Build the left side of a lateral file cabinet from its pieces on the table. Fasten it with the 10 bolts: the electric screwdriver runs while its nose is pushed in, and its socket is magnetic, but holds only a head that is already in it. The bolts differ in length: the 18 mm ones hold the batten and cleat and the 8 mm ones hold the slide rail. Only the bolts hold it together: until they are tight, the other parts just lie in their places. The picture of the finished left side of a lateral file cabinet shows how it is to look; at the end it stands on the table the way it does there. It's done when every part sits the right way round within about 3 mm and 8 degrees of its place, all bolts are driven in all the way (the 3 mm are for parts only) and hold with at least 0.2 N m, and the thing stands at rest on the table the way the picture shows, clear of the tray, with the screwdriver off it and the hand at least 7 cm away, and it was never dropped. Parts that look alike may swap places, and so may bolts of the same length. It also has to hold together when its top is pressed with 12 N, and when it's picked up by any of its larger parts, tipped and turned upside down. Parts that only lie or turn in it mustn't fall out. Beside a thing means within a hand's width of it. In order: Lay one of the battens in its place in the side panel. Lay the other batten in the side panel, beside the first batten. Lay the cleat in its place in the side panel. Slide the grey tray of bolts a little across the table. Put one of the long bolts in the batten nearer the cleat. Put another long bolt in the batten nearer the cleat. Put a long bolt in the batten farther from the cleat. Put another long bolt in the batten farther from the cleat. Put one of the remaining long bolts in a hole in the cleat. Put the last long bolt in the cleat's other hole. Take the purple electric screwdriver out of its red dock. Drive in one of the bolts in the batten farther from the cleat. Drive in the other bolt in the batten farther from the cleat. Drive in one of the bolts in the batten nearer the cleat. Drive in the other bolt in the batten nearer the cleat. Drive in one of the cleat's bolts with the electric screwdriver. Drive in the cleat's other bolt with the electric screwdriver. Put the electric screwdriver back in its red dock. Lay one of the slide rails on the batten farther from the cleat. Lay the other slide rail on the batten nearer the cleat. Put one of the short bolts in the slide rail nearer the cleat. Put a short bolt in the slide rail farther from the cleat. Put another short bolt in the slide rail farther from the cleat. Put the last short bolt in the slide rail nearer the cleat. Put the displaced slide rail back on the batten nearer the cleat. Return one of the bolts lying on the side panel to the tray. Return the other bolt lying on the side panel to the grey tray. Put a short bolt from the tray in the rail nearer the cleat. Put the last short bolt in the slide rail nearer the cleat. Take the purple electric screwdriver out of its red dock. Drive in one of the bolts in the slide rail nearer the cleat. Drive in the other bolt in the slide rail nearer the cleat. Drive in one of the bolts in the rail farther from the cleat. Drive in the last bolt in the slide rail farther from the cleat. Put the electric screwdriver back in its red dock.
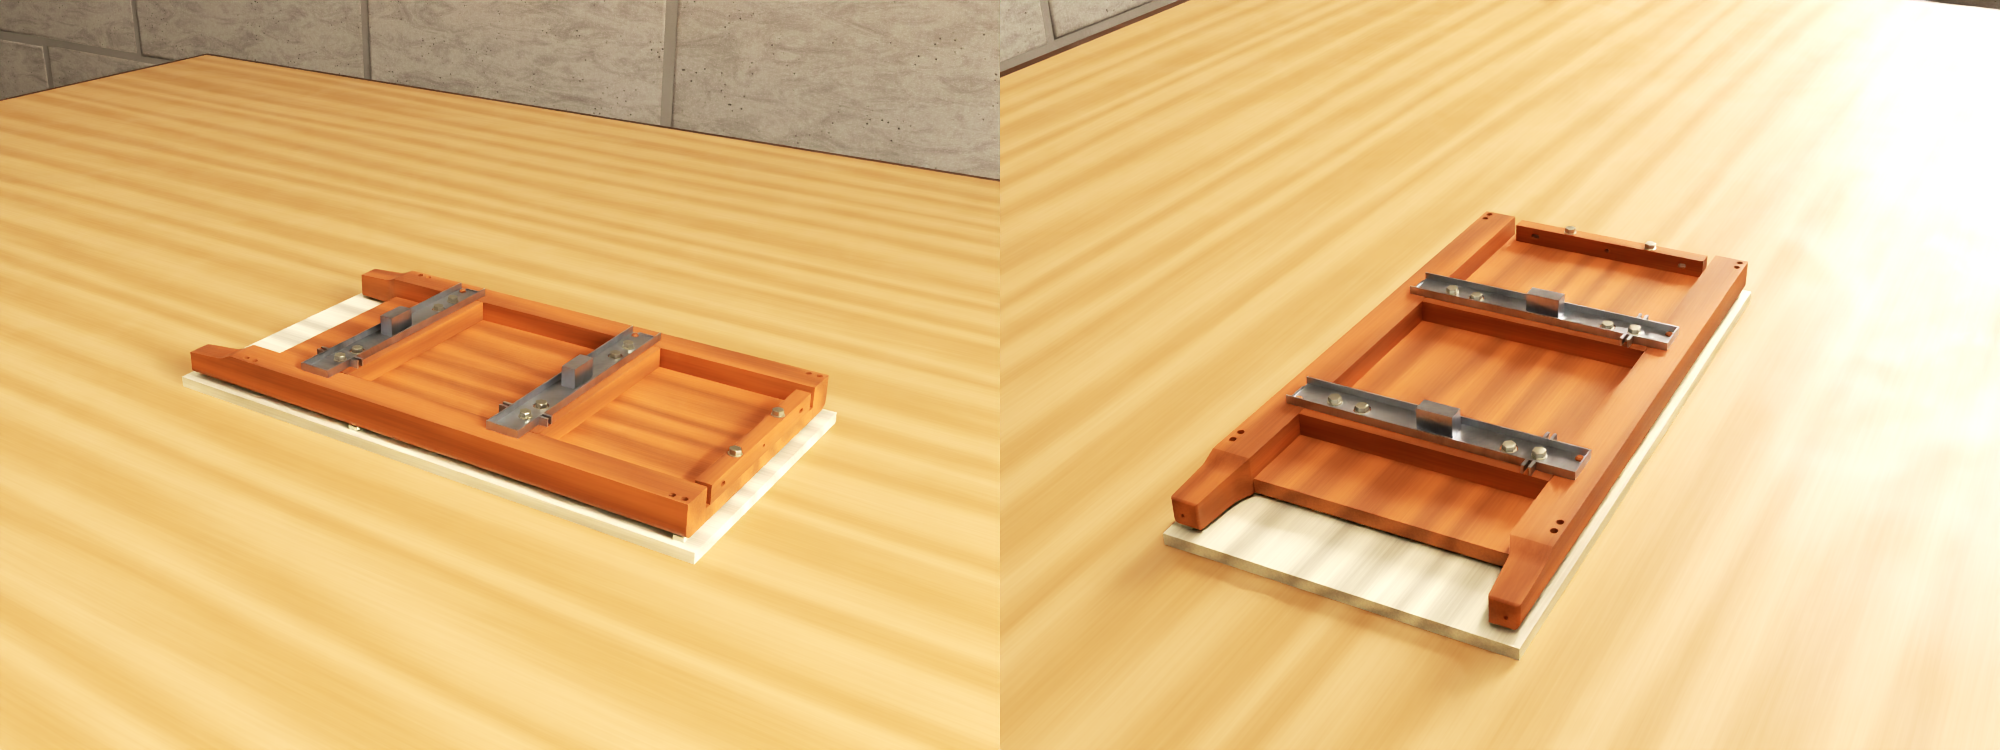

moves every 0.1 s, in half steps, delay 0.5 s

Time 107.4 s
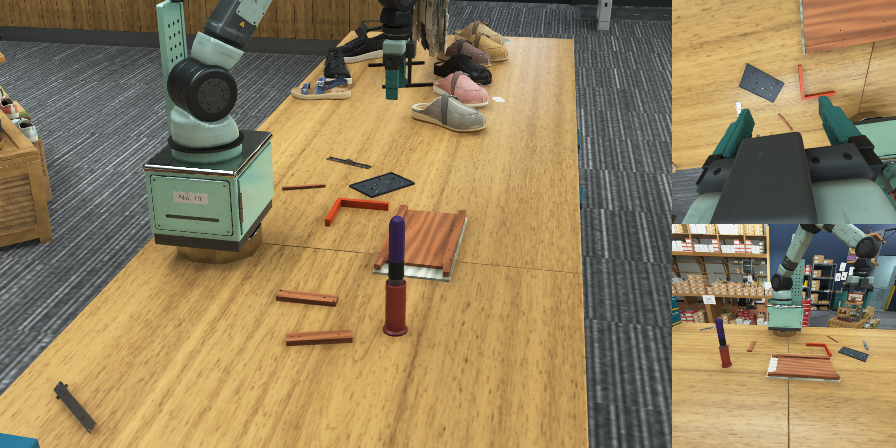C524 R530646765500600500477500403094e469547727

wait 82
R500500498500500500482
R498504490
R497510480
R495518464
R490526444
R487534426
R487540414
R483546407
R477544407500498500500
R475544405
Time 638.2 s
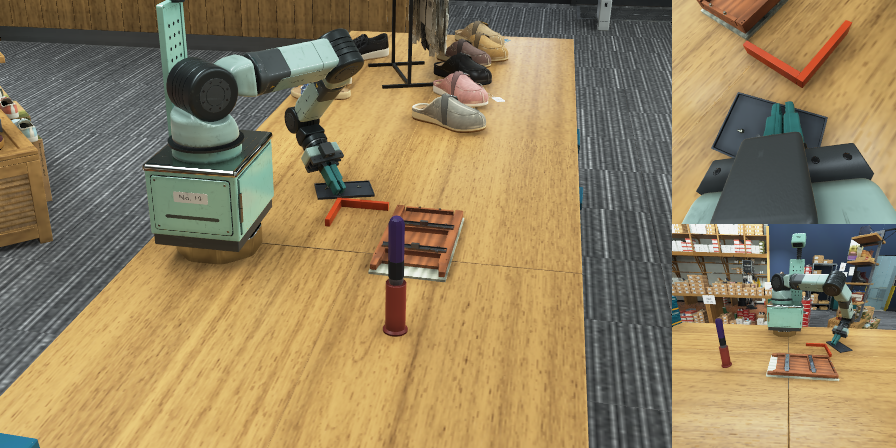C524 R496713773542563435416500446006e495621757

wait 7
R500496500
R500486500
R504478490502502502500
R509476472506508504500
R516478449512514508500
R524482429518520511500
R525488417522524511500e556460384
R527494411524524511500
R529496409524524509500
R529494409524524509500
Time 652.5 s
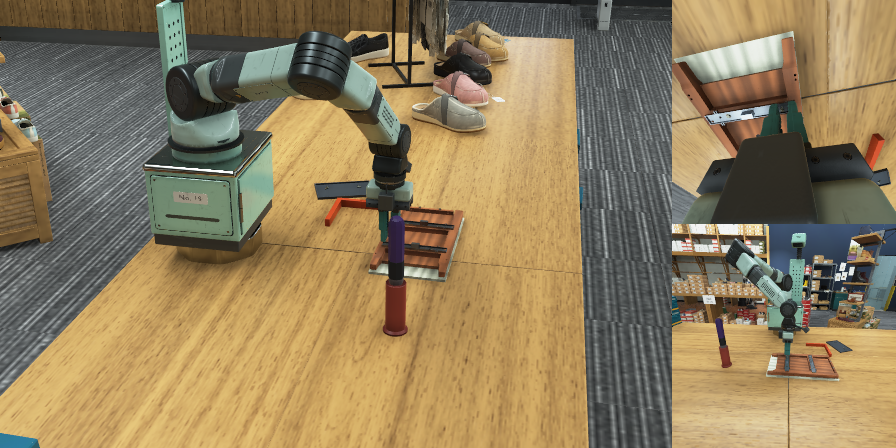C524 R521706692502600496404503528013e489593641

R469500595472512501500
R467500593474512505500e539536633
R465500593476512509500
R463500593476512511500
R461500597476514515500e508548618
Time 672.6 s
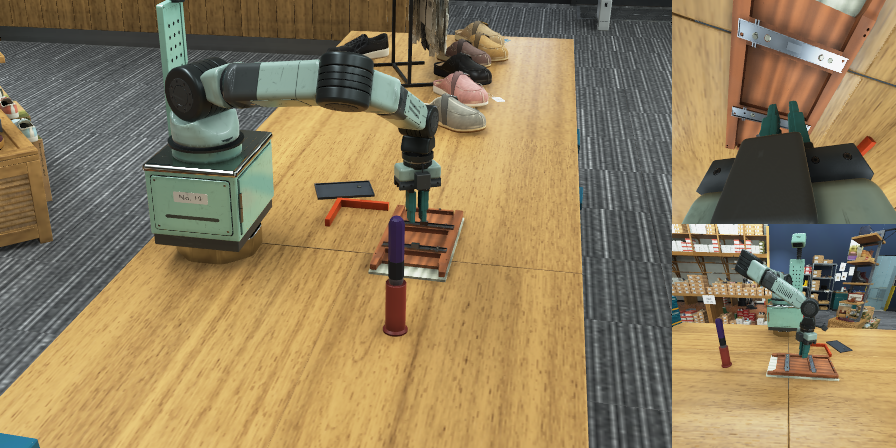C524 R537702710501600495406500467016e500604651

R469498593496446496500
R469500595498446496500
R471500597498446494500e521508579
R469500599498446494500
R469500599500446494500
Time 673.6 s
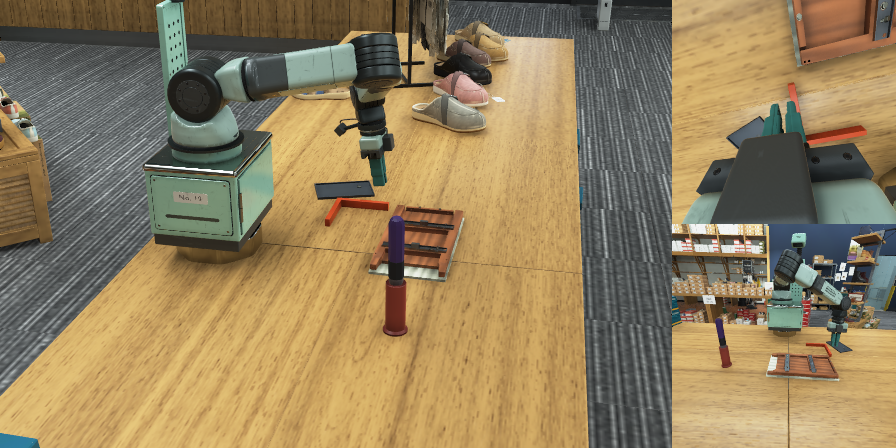C524 R519702763516599497481500402010e514606693

R487500536502480498500
R495500520502490500500
R498498510500494500500
R498500504
hold
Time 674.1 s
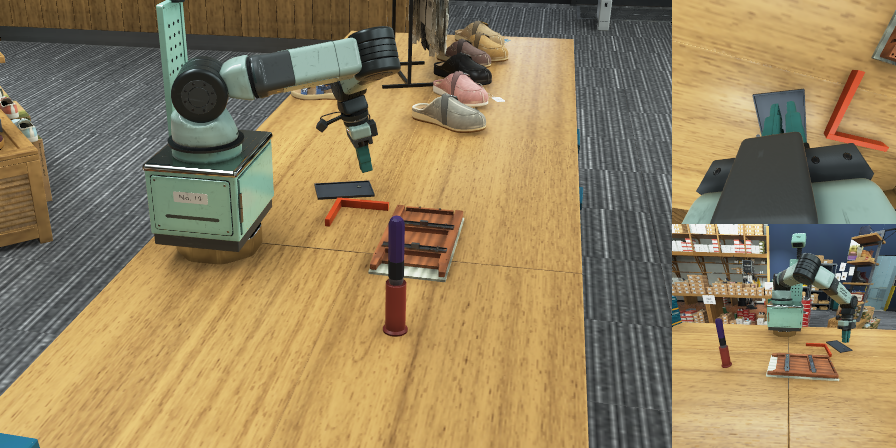C524 R512702785520598504523499403010e514608710

hold
hold
hold
hold
hold
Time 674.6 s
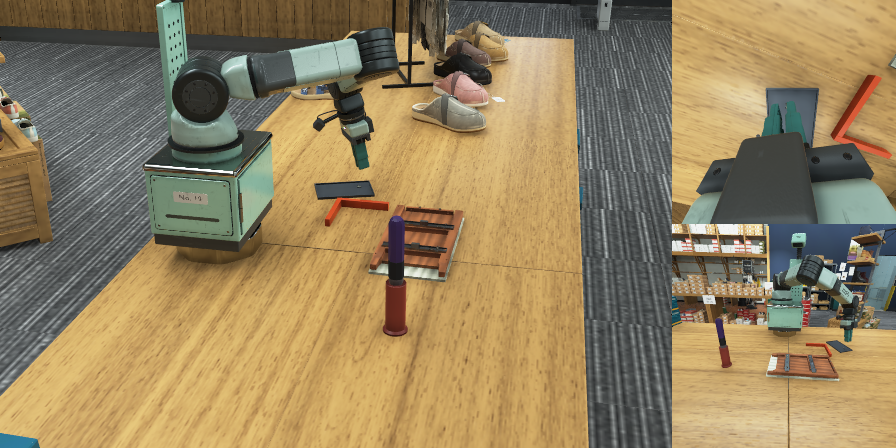C524 R511702788520598506529500404010e514609713

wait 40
R500500500502500498500
R500502500502500492500
R500504498503500484500
R500508498509500472500
R498514498513500458500e497508524
R496516498514502447500
R494514498516502441500e494538554
R494512500516500445500
R494512500513500458500
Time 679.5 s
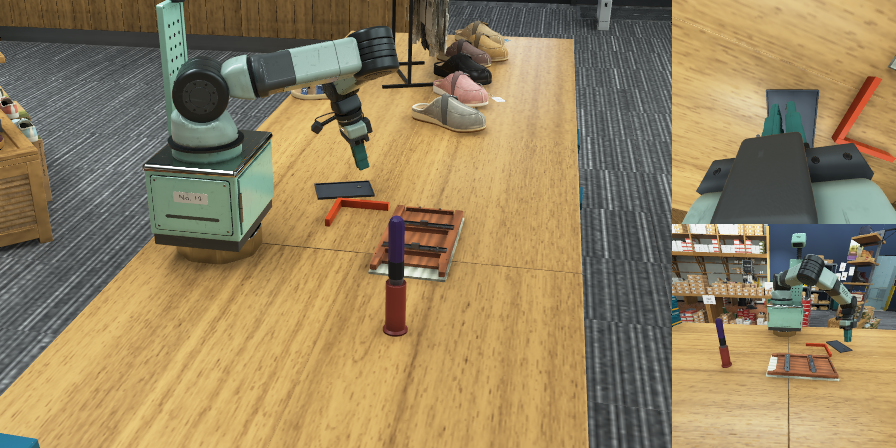C524 R511703787529595508529499404010e513607714

R498510498507500474500
R498510498504500486500
R500508500
hold
R500502500
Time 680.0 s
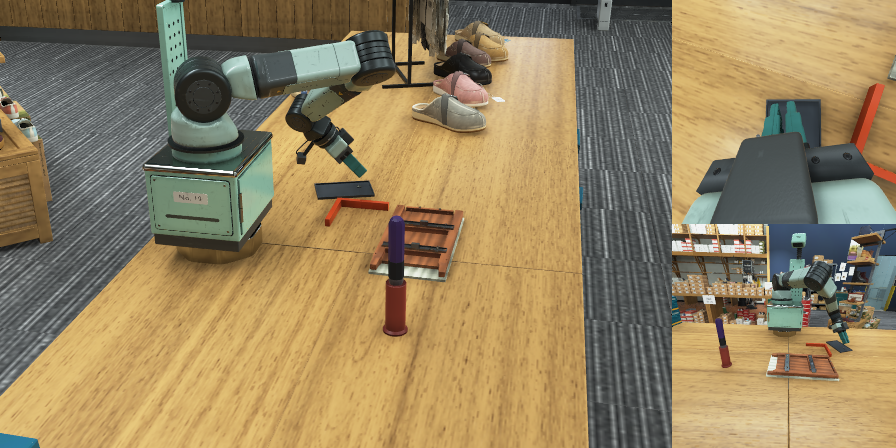C524 R510706787569570520528500404010e511617727

hold
hold
hold
hold
hold
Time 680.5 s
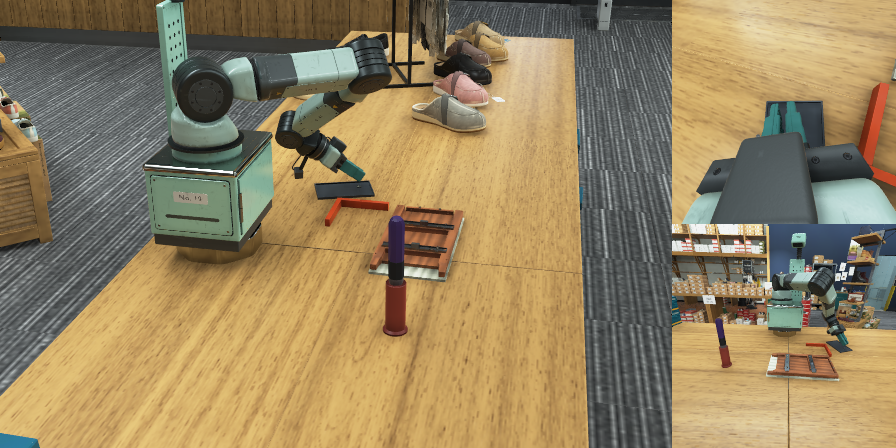C524 R509708787575563522528500404010e510620730

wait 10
R502504500
R502510500
R502518500
R502522502e500522500
R502518502
R502510500
R500506500
R500504500
hold
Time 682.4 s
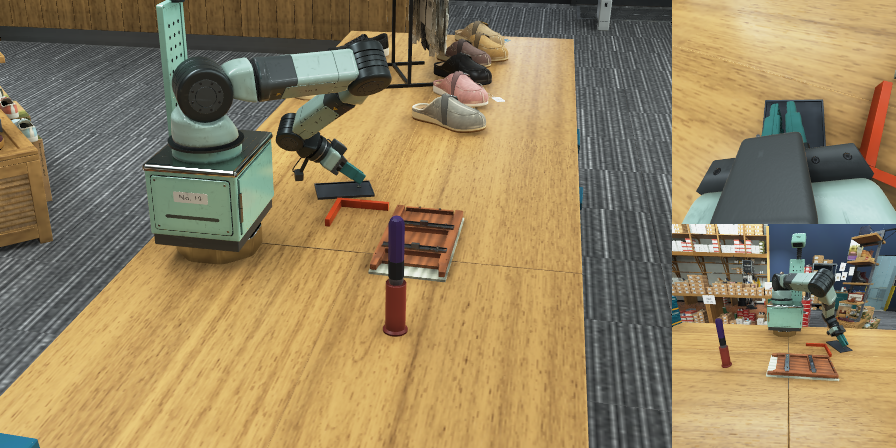C524 R510711787575563521528500404010e510623730

hold
hold
hold
hold
hold
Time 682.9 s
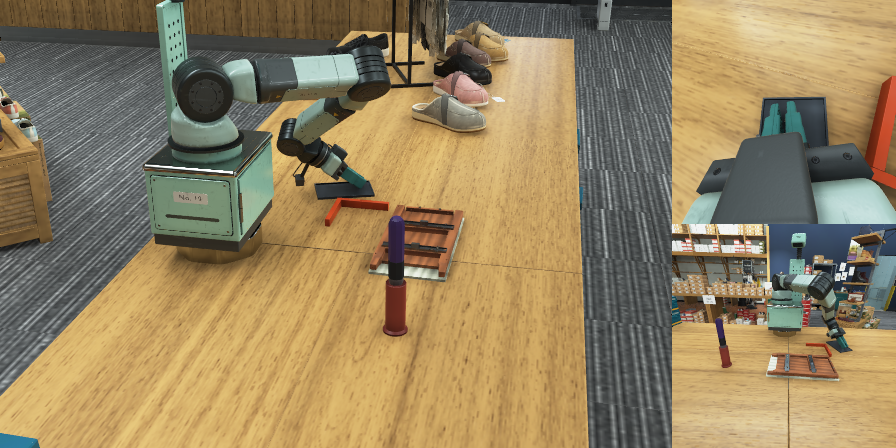C524 R510713787575563521528500404010e510624730

hold
hold
hold
R500500500500502500497
hold
hold
R500500500500500500497
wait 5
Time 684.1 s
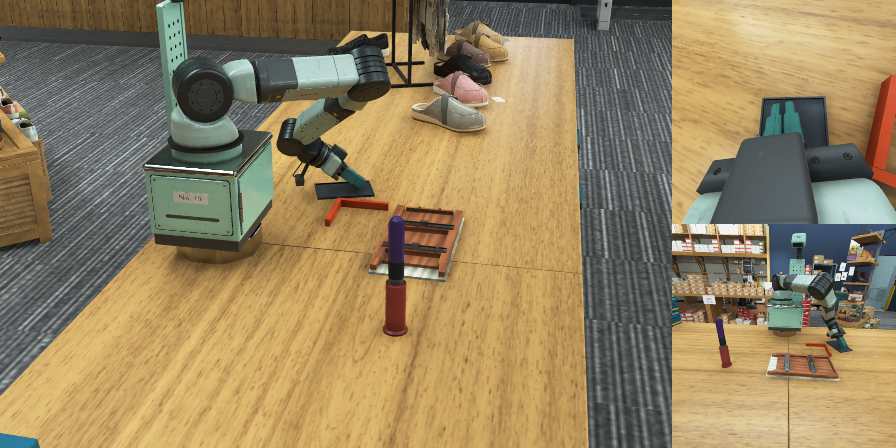C524 R510713787575563521527500404006e510624730

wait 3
R500498500
R500488500
R500478494500498502500
R503472476498492506500
R508470456496484512500
R516474431493476520500e518426395
R519480415489470524500
R523484407487466526500
R527486405485466527500
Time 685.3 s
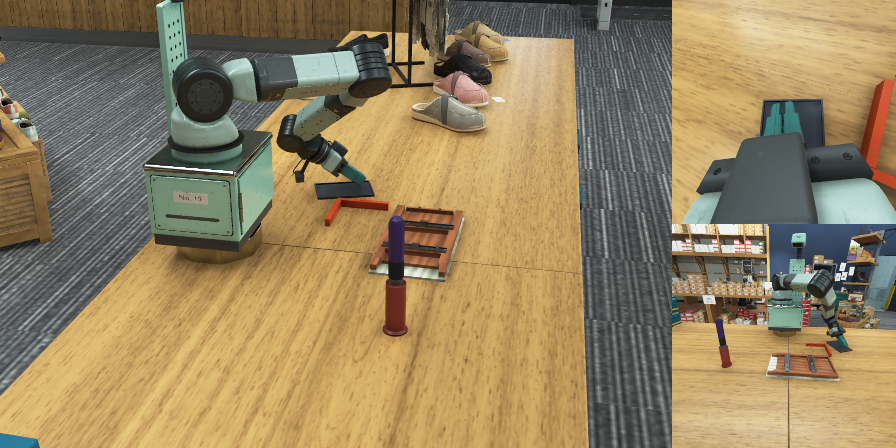C524 R510709785573565523530500404006e511619727

R531488405483466527500e465400403
R539490405481464527500
R547492410481464525500
R555494414479466523500
R561496420477466521500
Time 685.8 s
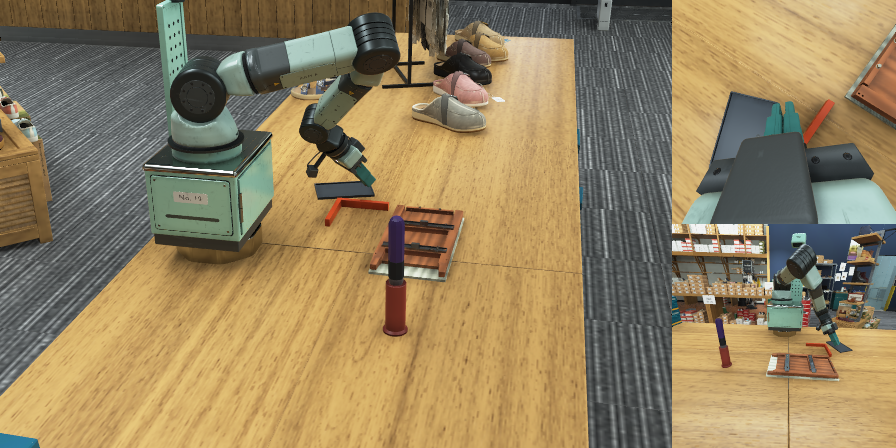C524 R516704763550581532555499416006e512595696

R567496426477466519500
R574496427475466517500
R576500431474466515500
R576504435472468513500
R572508443474472511500
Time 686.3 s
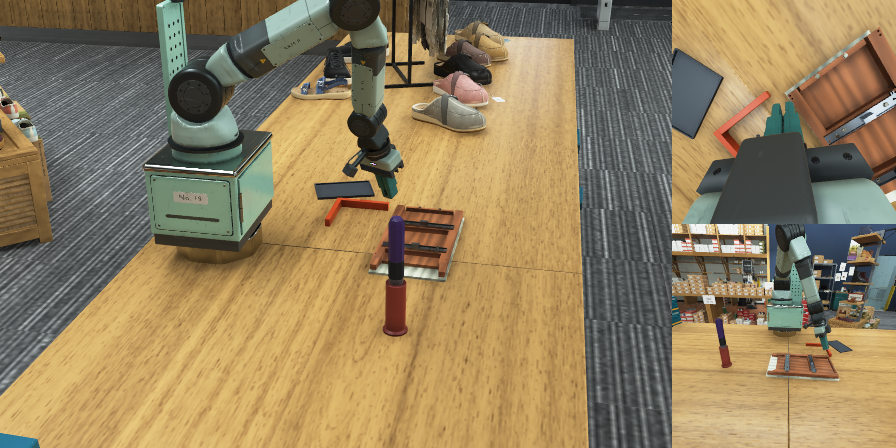C524 R529702738520594526579500439006e501572696

R562512454478476507500
R549516464482482505500
R525520483490490502500
R508518496
R500512500
